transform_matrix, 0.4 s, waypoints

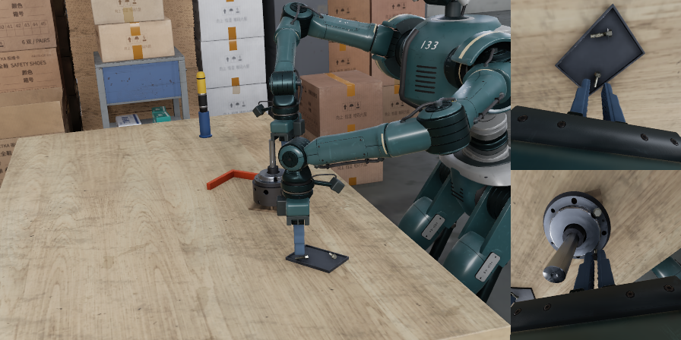R 438 -81 114, -2 2 -100, -60 -80 0, 7. L 516 252 36, 0 -1 -100, 31 95 0, 20. Base. Camera 886 1498 660, -21 -92 -32, -97 24 -6
right matrix: 0.802 -0.597 -0.021 0.438 -0.597 -0.802 0.015 -0.081 -0.026 0.001 -1.000 0.114; gripper: 0.007
left matrix: -0.949 0.315 0.003 0.516 0.315 0.949 -0.006 0.252 -0.005 -0.004 -1.000 0.036; gripper: 0.020
base: 0.000 0.000 0.000

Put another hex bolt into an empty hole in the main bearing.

right matrix: 0.801 -0.598 -0.022 0.435 -0.598 -0.802 0.016 -0.082 -0.027 0.001 -1.000 0.112; gripper: 0.000
left matrix: -0.949 0.315 0.003 0.517 0.315 0.949 -0.006 0.252 -0.004 -0.005 -1.000 0.036
